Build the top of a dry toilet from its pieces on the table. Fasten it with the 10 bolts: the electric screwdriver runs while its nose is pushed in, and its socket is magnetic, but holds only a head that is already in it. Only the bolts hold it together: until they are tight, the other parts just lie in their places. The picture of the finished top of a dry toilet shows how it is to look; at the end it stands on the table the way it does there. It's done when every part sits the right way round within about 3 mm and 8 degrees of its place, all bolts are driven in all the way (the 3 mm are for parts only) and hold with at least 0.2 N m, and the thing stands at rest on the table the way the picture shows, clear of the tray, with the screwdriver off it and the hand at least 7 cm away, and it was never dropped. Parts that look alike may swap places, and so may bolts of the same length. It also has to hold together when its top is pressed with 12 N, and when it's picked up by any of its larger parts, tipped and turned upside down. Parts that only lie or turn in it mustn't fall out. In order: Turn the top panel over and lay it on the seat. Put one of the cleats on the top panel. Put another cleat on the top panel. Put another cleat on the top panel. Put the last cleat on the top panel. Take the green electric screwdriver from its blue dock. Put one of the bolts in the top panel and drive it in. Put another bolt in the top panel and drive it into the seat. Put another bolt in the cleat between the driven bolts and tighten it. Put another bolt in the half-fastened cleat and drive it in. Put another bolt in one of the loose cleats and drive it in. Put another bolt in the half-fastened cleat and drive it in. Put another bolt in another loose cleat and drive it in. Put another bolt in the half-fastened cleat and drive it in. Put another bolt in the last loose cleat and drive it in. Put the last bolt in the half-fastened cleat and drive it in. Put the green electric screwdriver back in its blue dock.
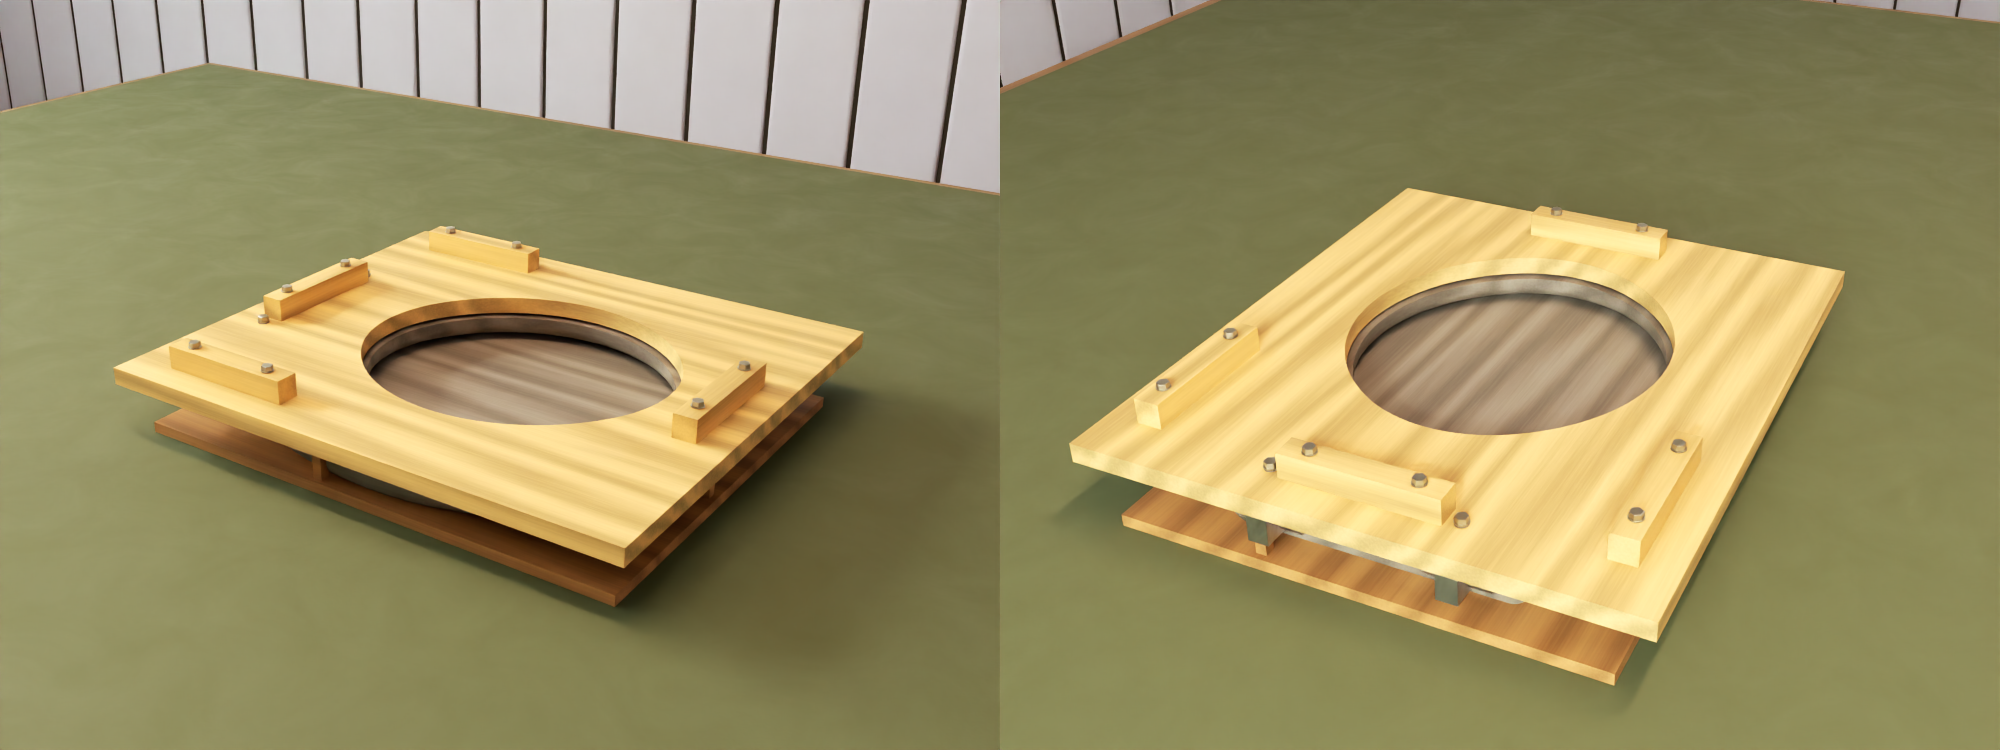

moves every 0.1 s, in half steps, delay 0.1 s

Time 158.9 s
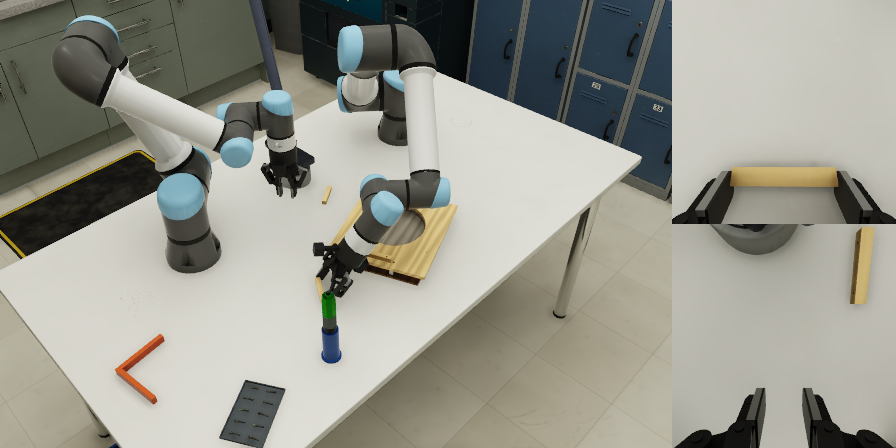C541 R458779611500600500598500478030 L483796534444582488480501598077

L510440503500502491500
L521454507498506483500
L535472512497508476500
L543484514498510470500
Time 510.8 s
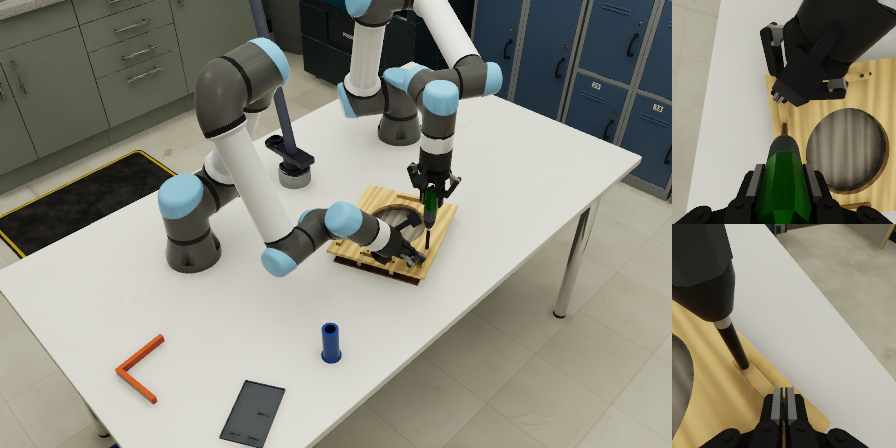C541 R546783546567569526536500407002 L552747559499600499415500553030

hold
L499504502
hold
hold
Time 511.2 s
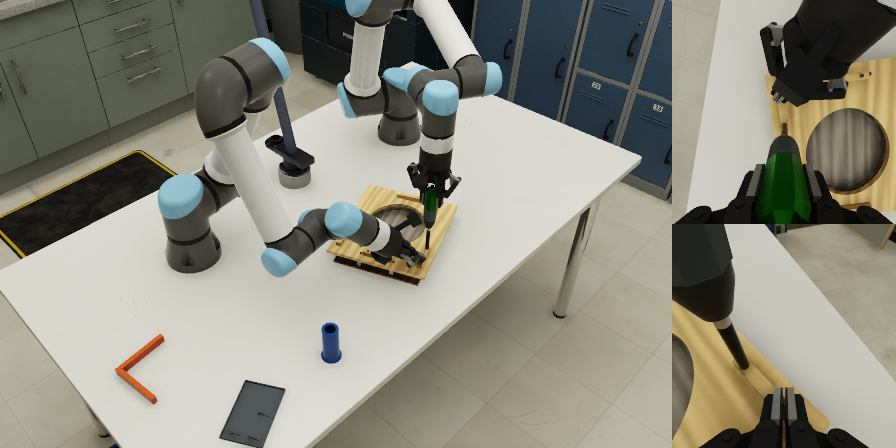C541 R546783546567569526536500407002 L552747559499600498415500552030

L500506500
hold
hold
hold
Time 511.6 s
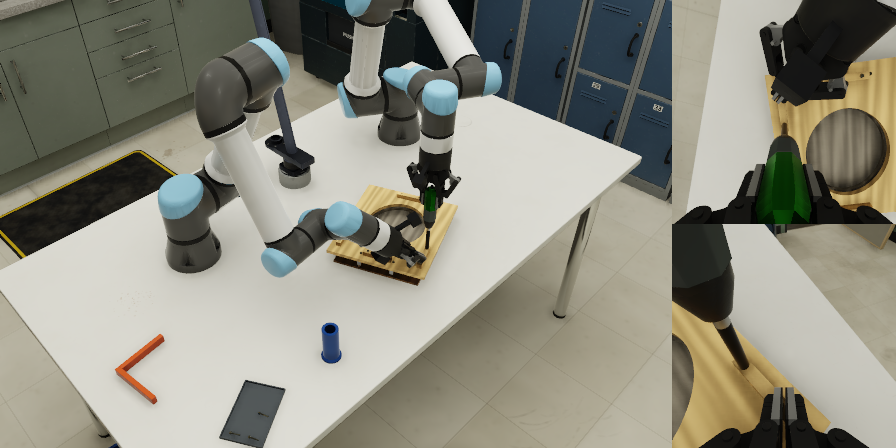C541 R546783546567569526536500407002 L552748559499600498415500553030

hold
hold
hold
L500506500
